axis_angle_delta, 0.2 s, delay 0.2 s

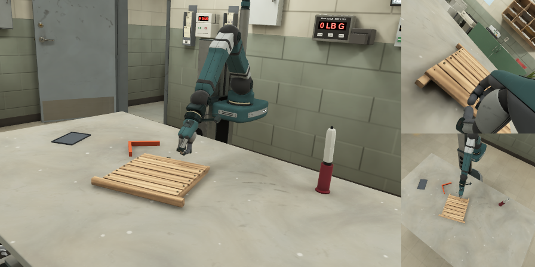R 219 -634 38, 2 -15 -99, 23 -96 15, 0, tips 17 38 101, 19 57 101, 7 44 70. Base. Camera 977 -1580 501, -57 77 -29, 79 60 6

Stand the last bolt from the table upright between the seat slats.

position: -8.5 1.4 -1.1; rotation: 0.73 0.20 -0.65 9.8; thumb: 0.2 1.1 -0.2; index: 0.1 -1.0 0.0; middle: 0.0 0.0 -0.5
base: 0.0 0.0 0.0
